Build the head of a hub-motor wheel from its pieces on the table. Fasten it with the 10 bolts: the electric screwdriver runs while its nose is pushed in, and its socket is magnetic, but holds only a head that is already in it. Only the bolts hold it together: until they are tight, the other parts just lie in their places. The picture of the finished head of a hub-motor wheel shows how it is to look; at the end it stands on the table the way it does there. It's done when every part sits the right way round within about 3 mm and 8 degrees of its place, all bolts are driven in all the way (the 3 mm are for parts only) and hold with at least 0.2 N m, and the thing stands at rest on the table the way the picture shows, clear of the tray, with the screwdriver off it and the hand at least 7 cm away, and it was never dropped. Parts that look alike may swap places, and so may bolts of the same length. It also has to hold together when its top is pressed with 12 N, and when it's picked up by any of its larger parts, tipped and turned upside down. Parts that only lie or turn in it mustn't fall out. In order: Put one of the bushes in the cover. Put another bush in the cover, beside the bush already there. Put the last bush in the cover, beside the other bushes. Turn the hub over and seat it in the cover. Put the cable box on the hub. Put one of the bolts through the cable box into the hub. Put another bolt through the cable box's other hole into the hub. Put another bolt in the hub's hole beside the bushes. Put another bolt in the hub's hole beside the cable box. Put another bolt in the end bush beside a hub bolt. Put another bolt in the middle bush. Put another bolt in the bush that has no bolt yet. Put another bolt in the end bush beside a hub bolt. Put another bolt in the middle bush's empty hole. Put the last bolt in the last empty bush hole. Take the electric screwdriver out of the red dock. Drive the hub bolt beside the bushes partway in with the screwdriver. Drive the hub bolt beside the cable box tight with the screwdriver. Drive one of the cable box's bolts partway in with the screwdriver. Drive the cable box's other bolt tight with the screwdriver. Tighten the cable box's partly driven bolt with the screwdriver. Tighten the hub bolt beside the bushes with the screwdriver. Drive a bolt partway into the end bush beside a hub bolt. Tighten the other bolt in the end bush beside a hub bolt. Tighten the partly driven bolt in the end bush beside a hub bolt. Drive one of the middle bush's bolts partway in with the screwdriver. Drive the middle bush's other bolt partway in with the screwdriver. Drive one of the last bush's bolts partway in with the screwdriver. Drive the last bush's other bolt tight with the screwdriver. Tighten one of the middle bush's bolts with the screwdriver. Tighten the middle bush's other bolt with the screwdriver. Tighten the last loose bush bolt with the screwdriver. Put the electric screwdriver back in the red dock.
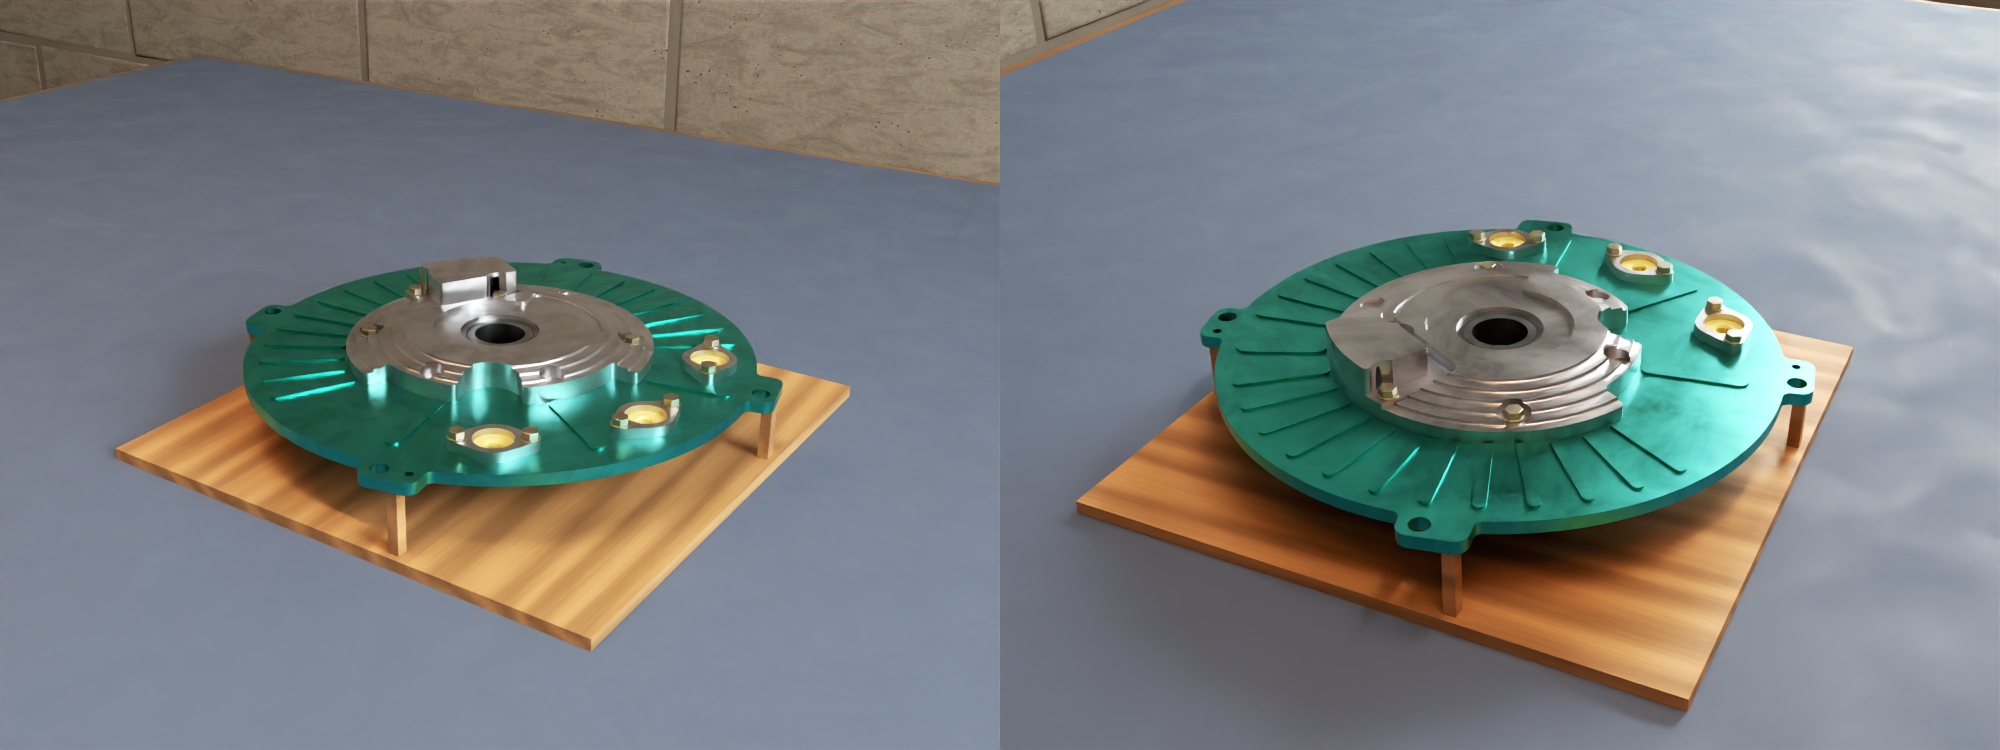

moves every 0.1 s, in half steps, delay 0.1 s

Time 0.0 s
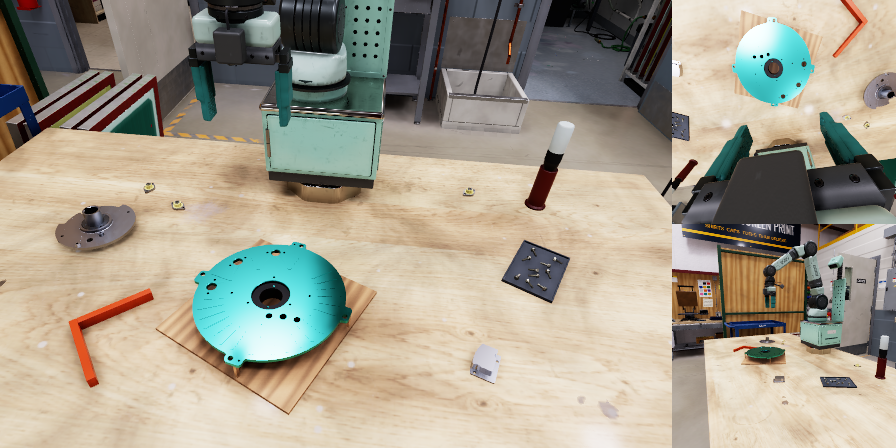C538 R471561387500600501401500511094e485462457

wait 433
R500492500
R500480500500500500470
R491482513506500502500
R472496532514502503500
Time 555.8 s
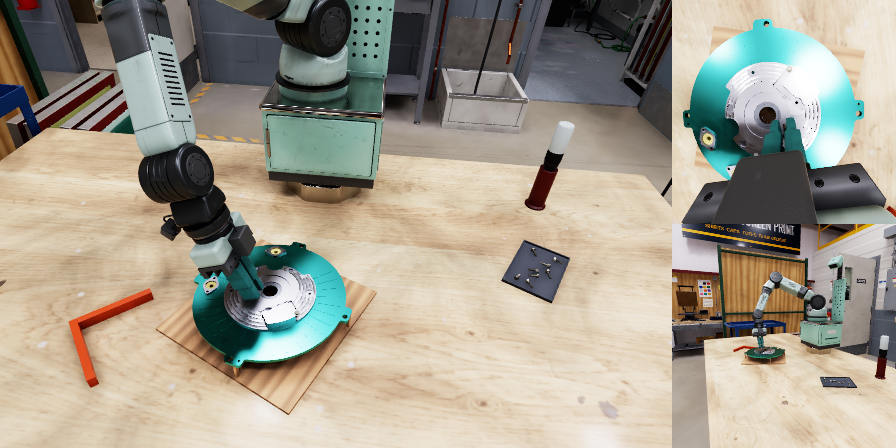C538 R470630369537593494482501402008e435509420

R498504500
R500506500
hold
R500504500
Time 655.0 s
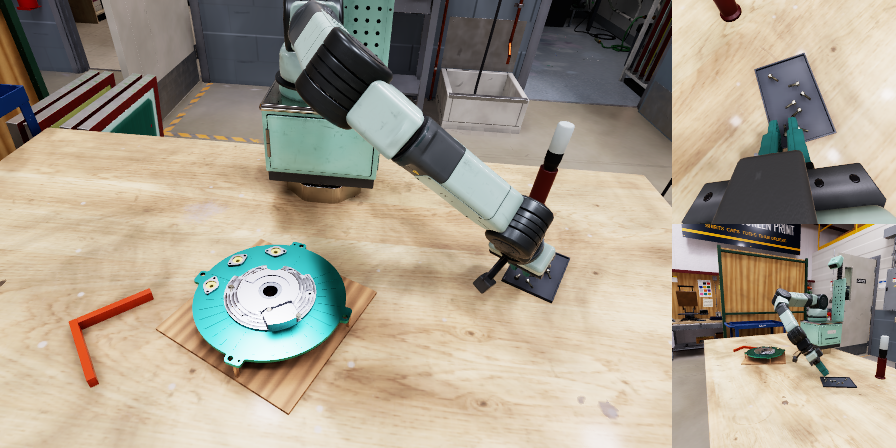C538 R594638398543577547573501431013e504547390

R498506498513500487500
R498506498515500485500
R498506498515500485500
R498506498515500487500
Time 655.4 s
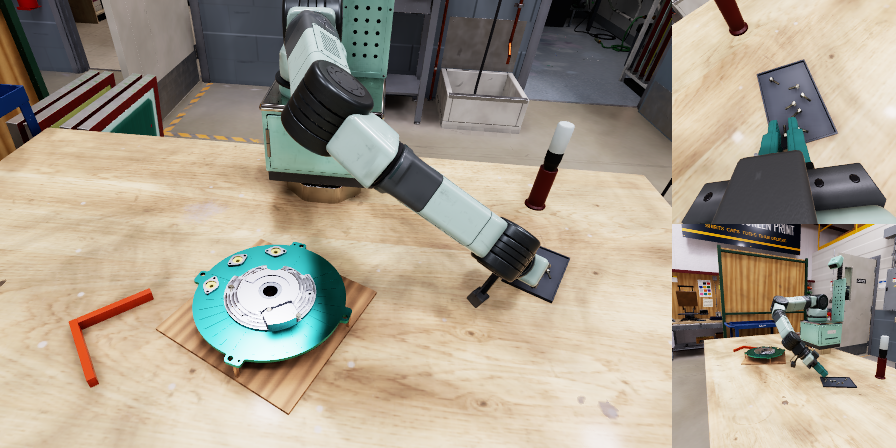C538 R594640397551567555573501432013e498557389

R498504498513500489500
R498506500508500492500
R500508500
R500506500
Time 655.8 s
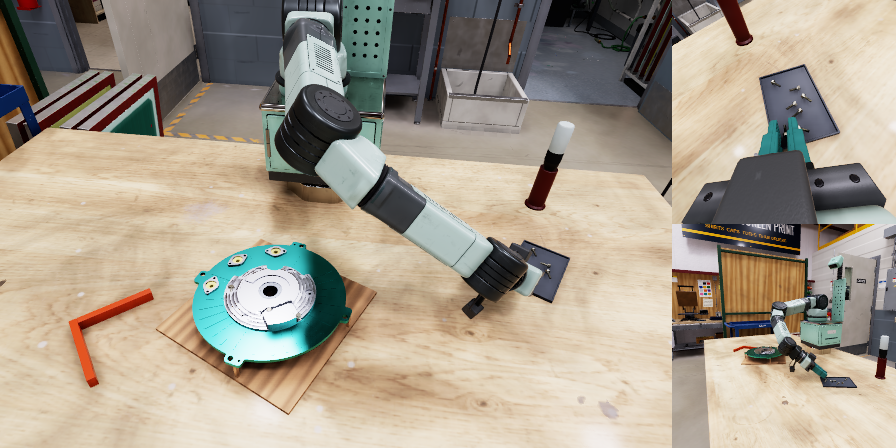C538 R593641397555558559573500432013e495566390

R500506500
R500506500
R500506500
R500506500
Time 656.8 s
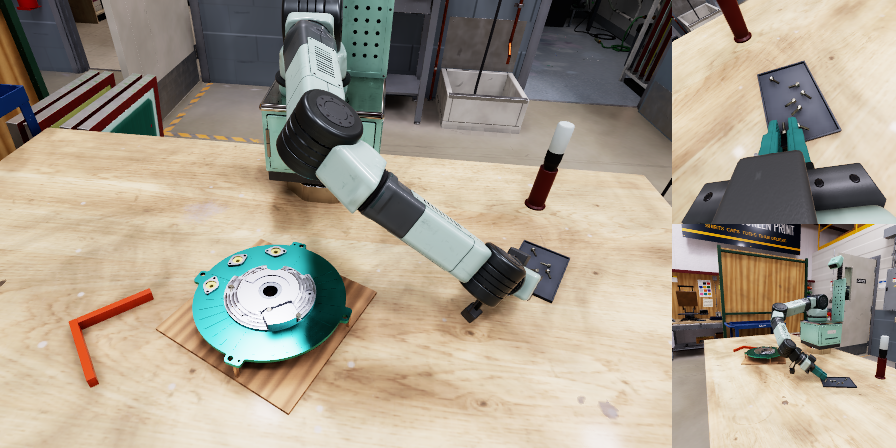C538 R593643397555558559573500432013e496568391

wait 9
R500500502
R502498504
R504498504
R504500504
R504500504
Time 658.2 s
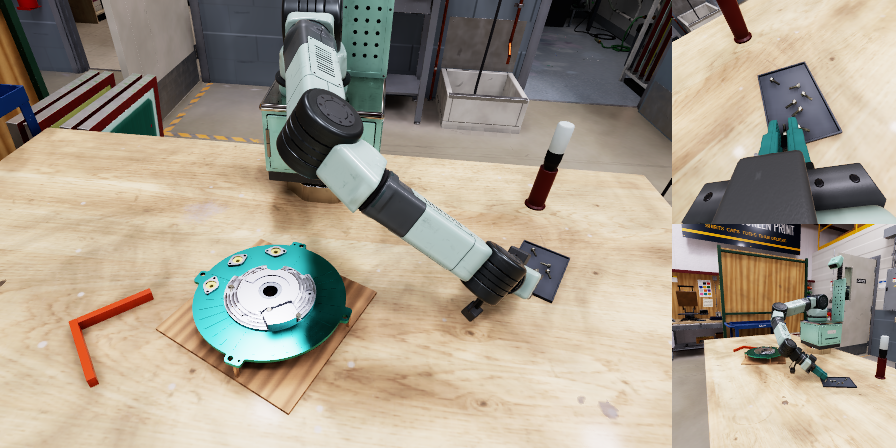C538 R594642398555559559573500432013e496567390

R502500504
hold
hold
hold
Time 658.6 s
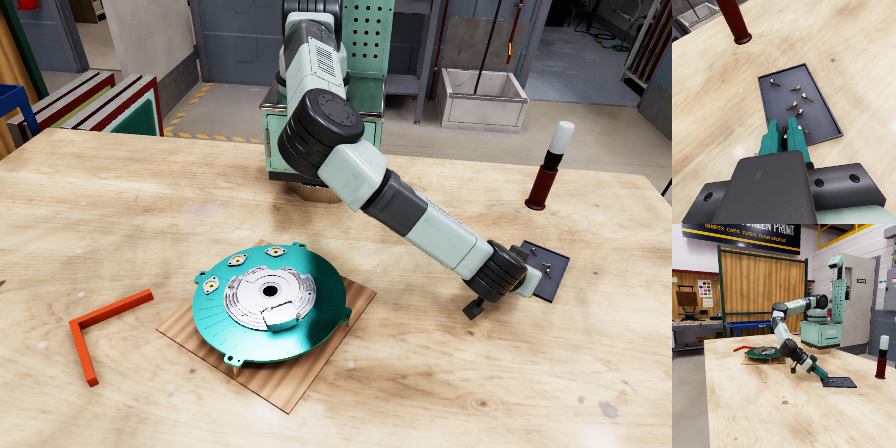C538 R594643398555559559573500432013e496567391

hold
hold
hold
hold
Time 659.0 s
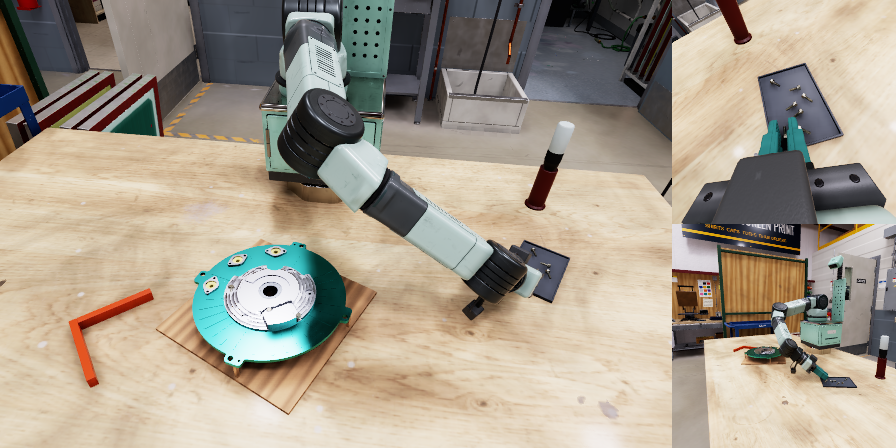C538 R594643398555559559573500432013e496567390

hold
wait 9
R500500500500500500487
hold
hold
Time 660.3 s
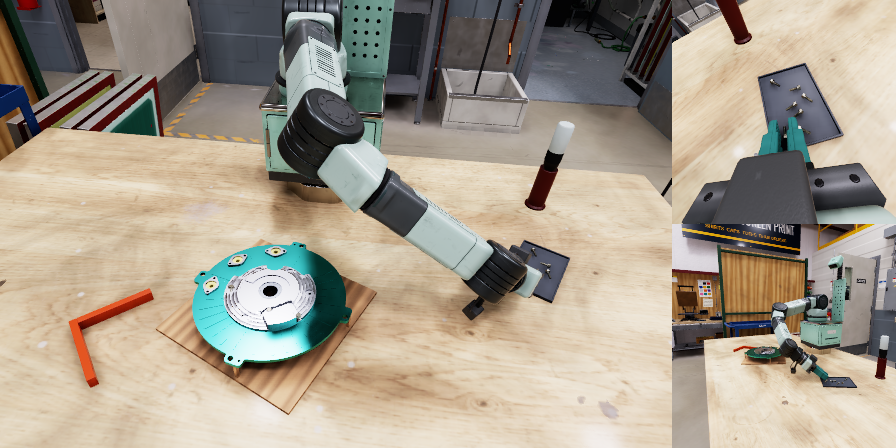C538 R594643398555559559573500432010e496567391

hold
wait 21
R500490500
R500478500
R486462495496504506500
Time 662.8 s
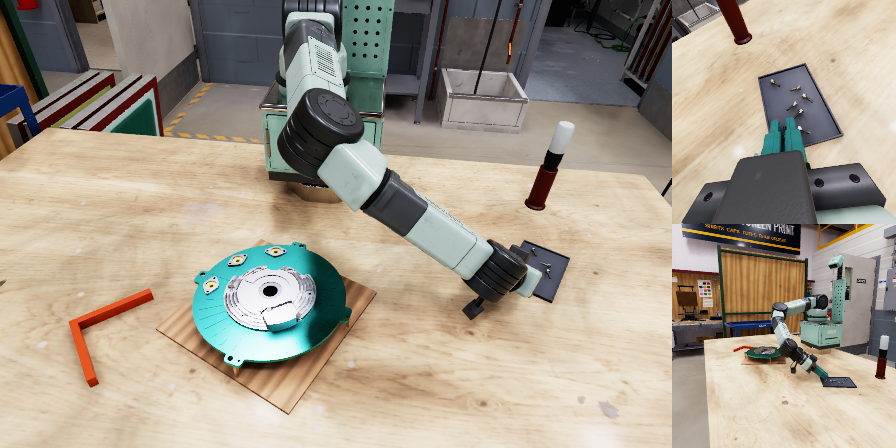C538 R594642398555558559573500432008e496567390

R465450488489510511500
R443442479483518517500
R428442476481522521500
R418444473480524527500
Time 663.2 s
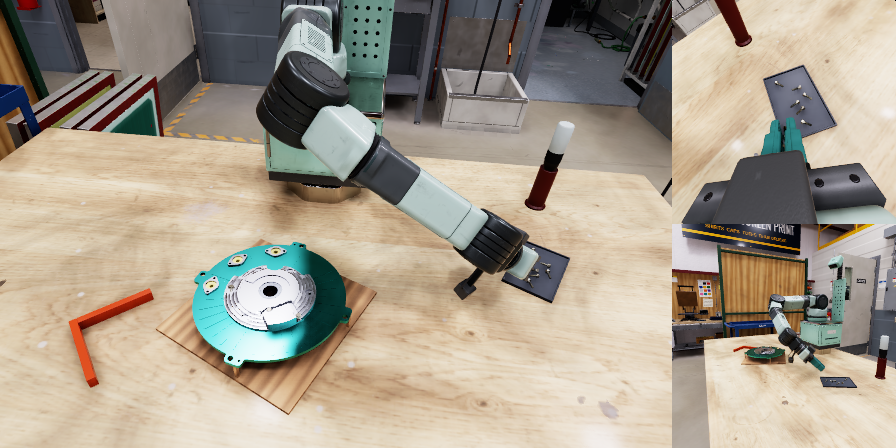C538 R587632396555567550567500426008e489551389

R412448471478526529500
R406460470478528533500
R402474472480530535500
R398488472480530537500
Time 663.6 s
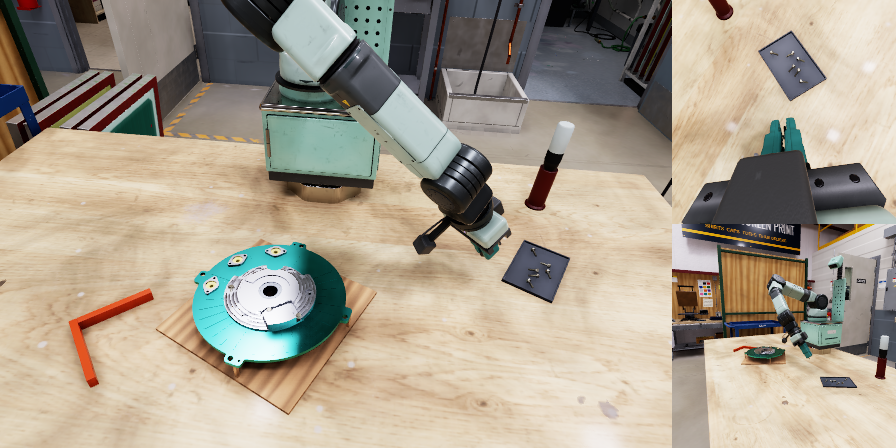C538 R568621390546584528551500414008e482519395

R396498470482530539500
R398504470484530541500
R398504472486530541500
R392504474491530543500
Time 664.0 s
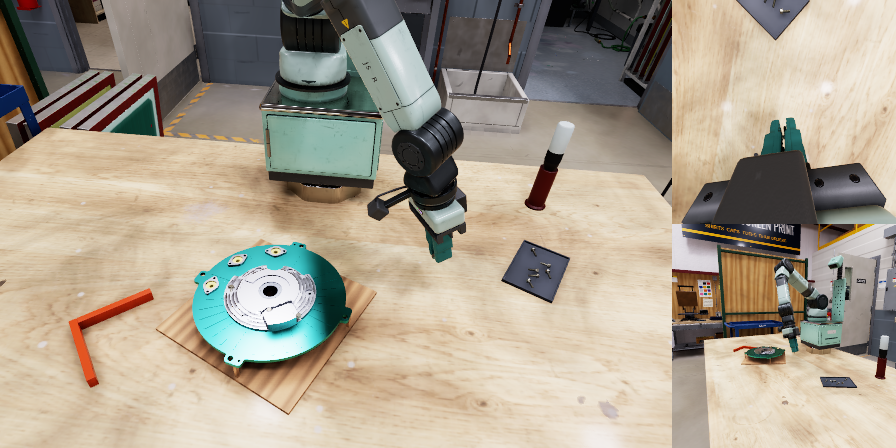C538 R546620384524597507530500404008e490498406

R390504474493530543500
R390506476495528542500
R394512476497528542500
R403518478499528542500
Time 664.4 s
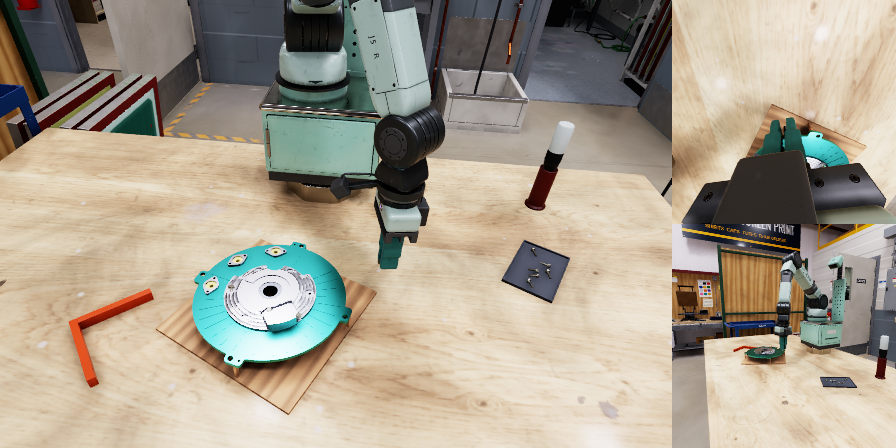C538 R522621379494600499507500400008e502491412

R413522481500524538500
R423524485502520532500
R437524488504518526500
R451522491503514522500
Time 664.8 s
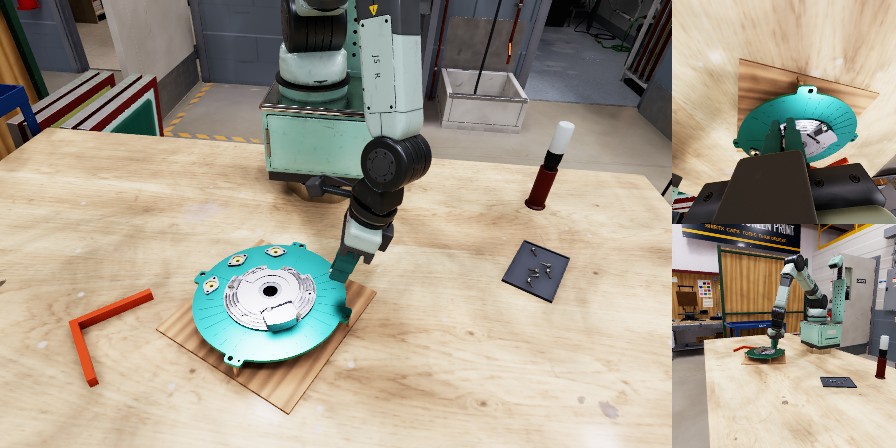C538 R502624375468595503488499401008e510496409

R463522492501510516500
R480520495500506508500
R492518498
R500510500
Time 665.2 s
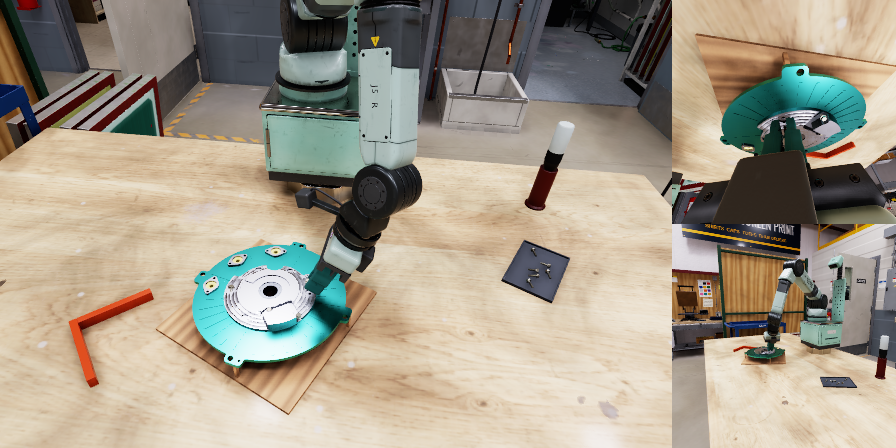C538 R494629373457590508480499402008e513503406

hold
hold
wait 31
R500502500
R502504500
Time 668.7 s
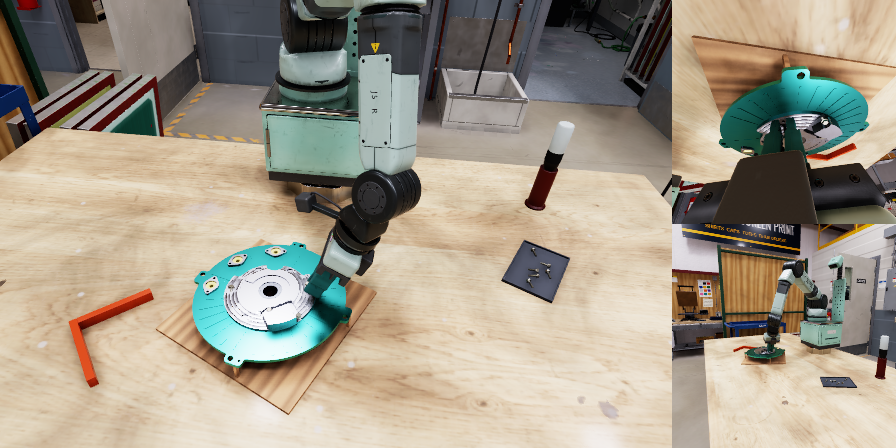C538 R494630373457590508480499402008e513504405

R504504500
R504504500
R502504500
R502504500
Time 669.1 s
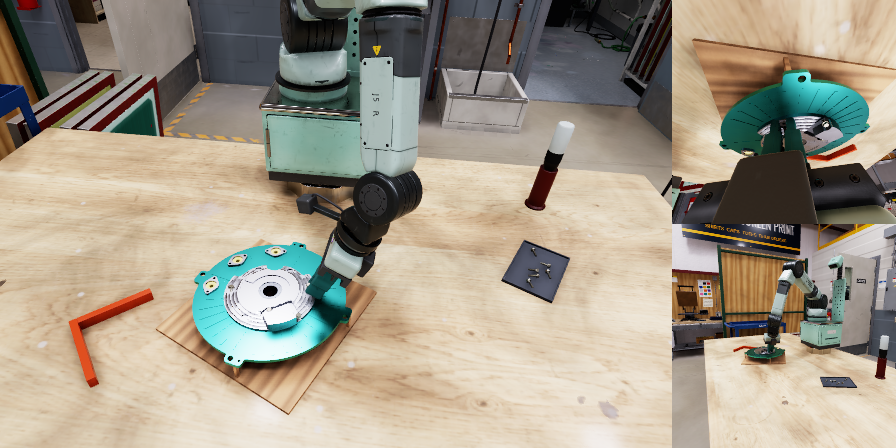C538 R494631373457590508480499402008e513505405

R500504500
R500504500
hold
R500504500
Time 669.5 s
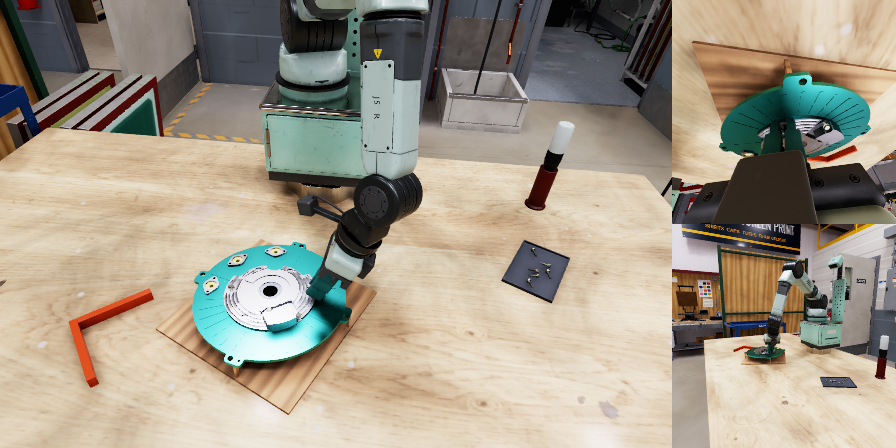C538 R495632373457590508480499402008e514506404

hold
R498502500
R498502500
hold
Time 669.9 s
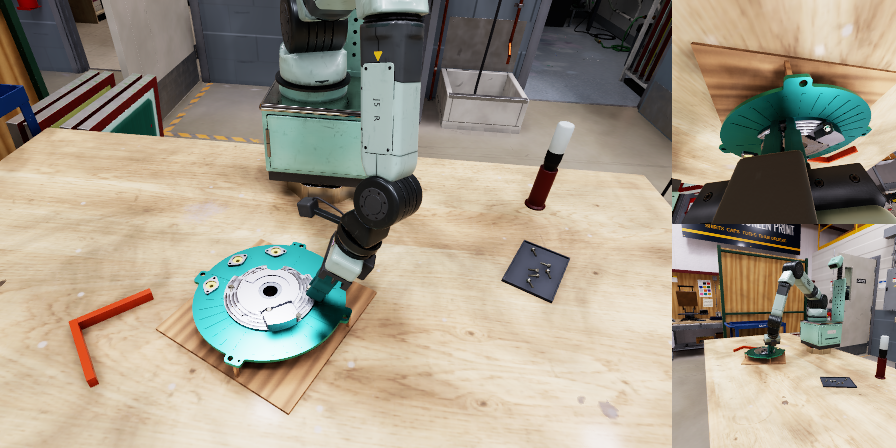C538 R495633373457590507480499402008e514506404

R498502500
hold
hold
hold
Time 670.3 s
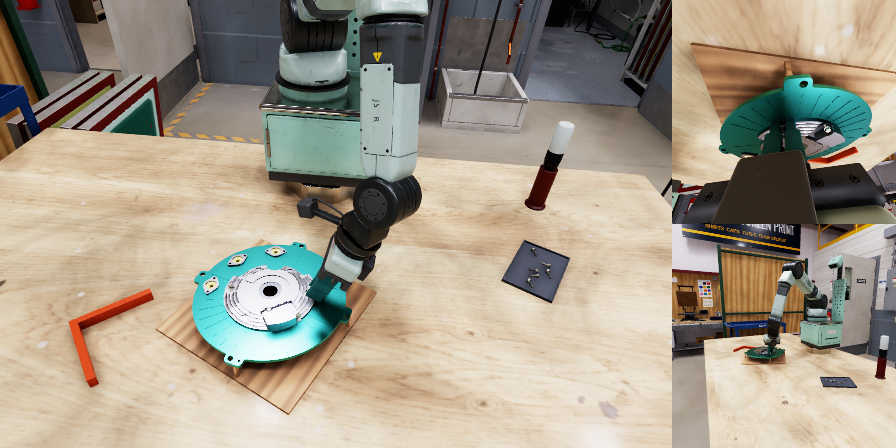C538 R495633373458590508480499402008e514506404

hold
hold
hold
hold
hold
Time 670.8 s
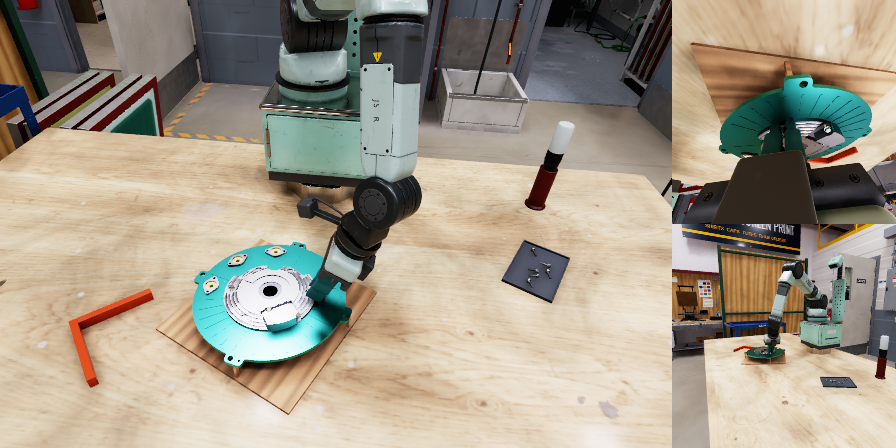C538 R495633373458590508480499402008e514506404

hold
hold
hold
R498500500500500502515
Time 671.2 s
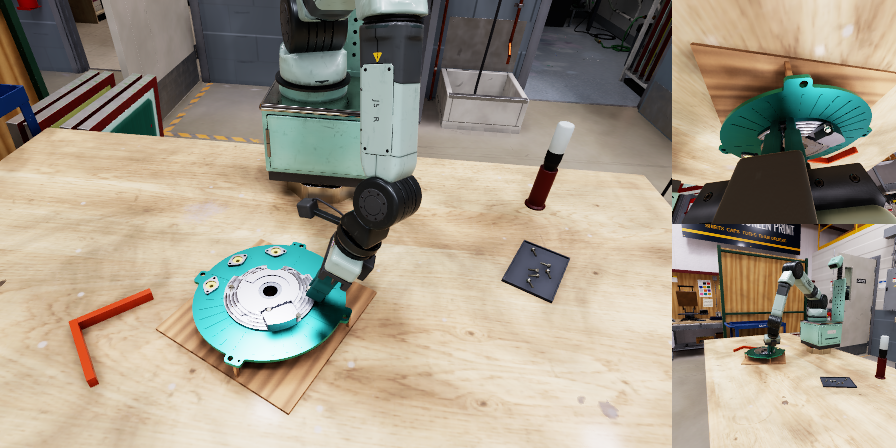C538 R495633373458590508480499402008e514506404

R498500500500500502504
hold
hold
hold
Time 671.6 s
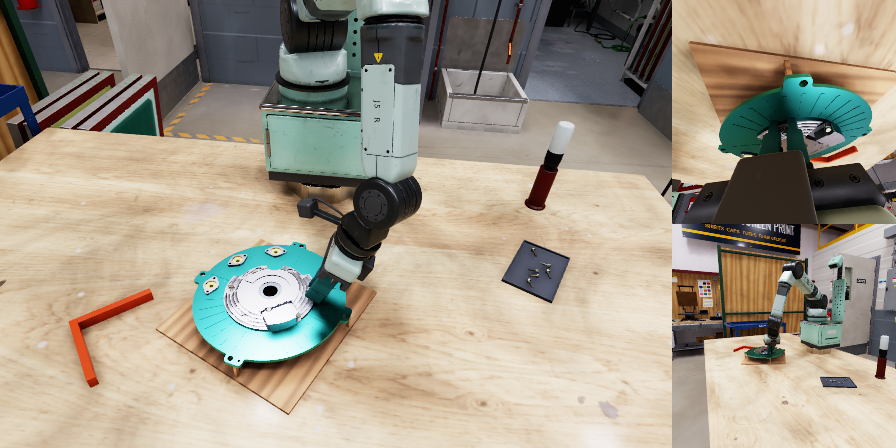C538 R494633373457590508480499402012e514507404

hold
hold
hold
hold
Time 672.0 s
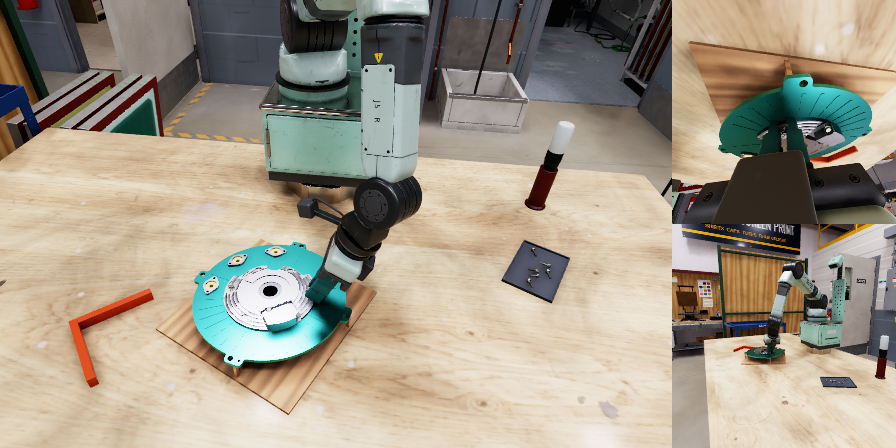C538 R494633373457590508480499402012e514507404

hold
hold
hold
hold
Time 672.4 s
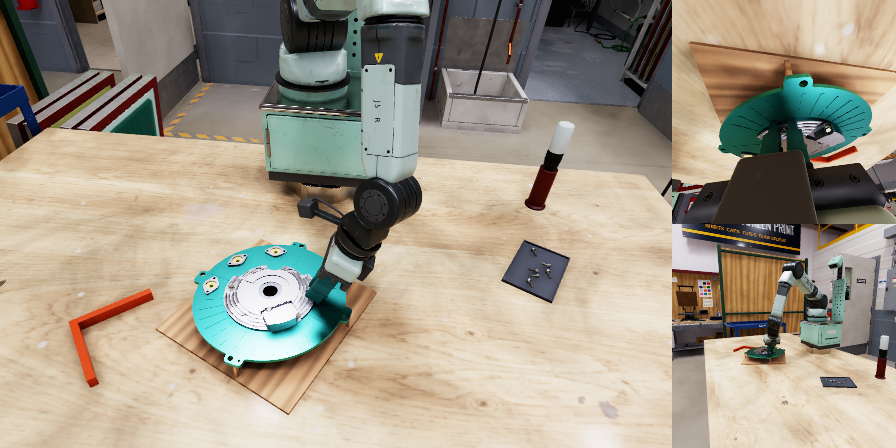C538 R494633373457590508480499402012e514507404

hold
hold
hold
hold
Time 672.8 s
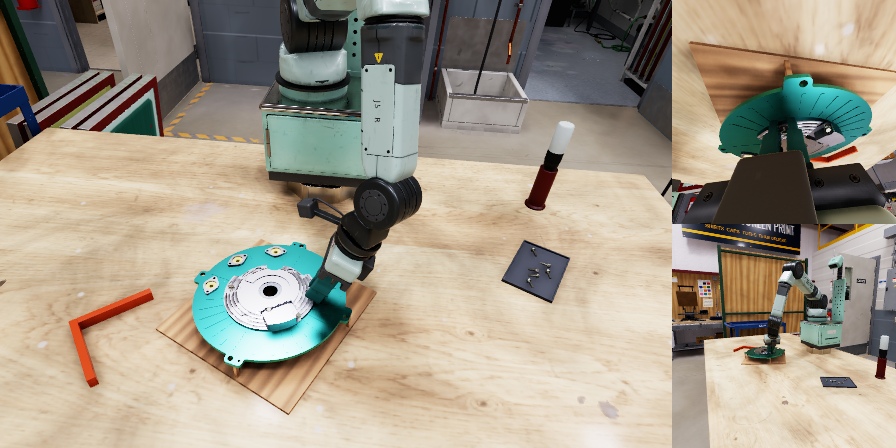C538 R494633373457590508480499402012e514507404

hold
hold
hold
hold
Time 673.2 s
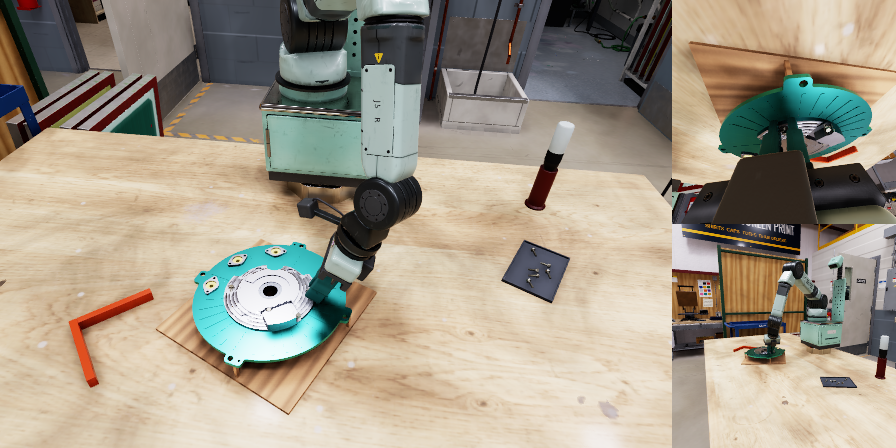C538 R494633373457590508480499402012e514507404

hold
hold
hold
hold
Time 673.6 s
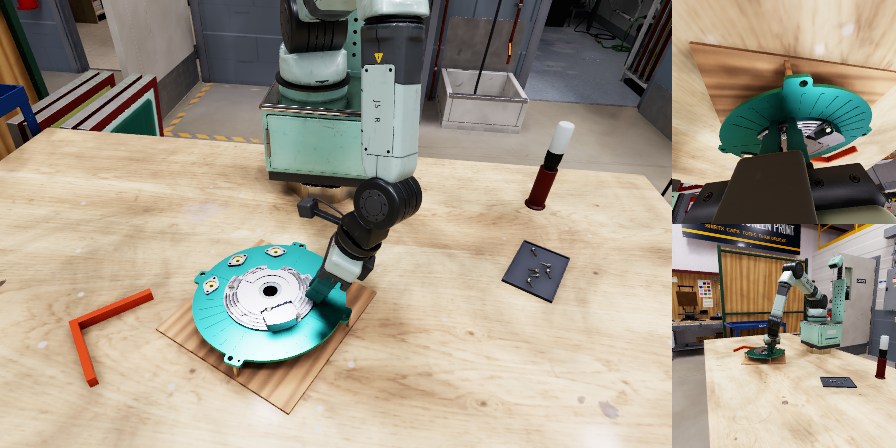C538 R494633373457590508480499402012e514507404

hold
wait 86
R500498500
R500490500
R500476498500498498488
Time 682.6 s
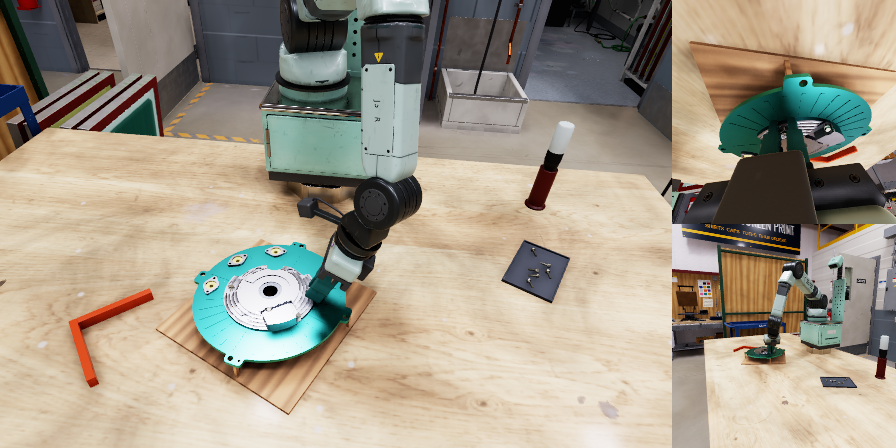C538 R494632373457590508480499402012e514506404

R497454488500490494500
R491436477499480488500
R486438463501468480500
R481454453500460474500
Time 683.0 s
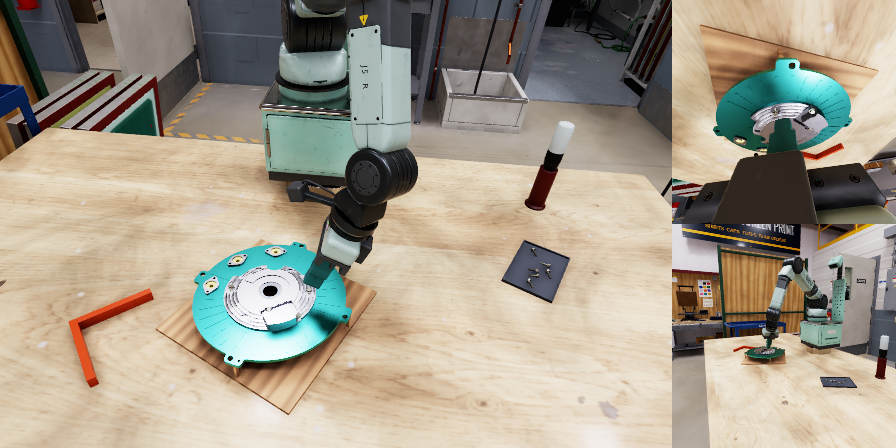C538 R493622369462593503491499400000e509498408

R481476453502456472500
R483494455504456472500
R481506457506460474500
R484516463507464478500
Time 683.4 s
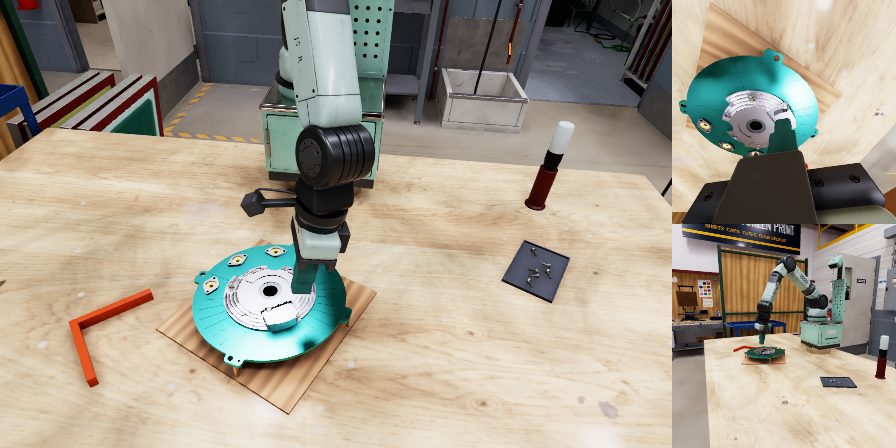C538 R489618359483598497523501403000e488494409

R486524469507468482500
R488532475507472484500
R493534482505480488500
R495534488504488494500
